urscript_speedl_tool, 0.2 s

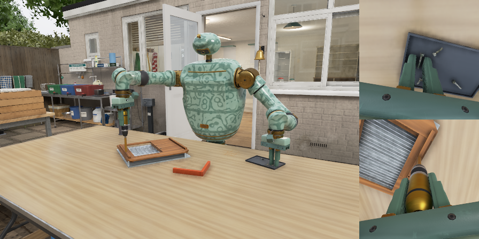R -266 231 1155, -1 100 0, -42 0 -91, 30. L 411 407 1047, 0 100 0, -66 0 75, 12. Base. Camera 1182, 0 19 98, 100 2 0

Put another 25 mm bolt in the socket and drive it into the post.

speedl(in_tool([0.000, 0.000, 0.000, 0.00, 0.00, 0.00]), a=5) # right
rq_move(214) # right
speedl(in_tool([0.000, 0.000, 0.000, -0.01, 0.00, 0.00]), a=5) # left
rq_move(226) # left
set_base([0.000, 0.000, 0.00])
